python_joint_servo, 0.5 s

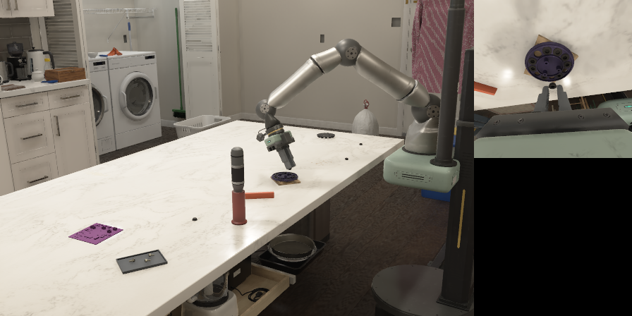R joints -38 49 1 80 21 74 36, 408 401 62, -49 6 -87, -12 -99 0, 16. Torso joints 443. Base. Camera -461 1952 604, 56 -78 -28, -82 -57 -3
arm.servo_j([-0.670, 0.857, 0.019, 1.395, 0.368, 1.287, 0.632])
arm.gripper.move(0.016)
torso.move(0.443)
base.move(0.000, 0.000, 0.000)

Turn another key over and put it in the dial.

arm.servo_j([-0.684, 0.867, 0.028, 1.448, 0.377, 1.220, 0.626])
arm.gripper.move(0.008)
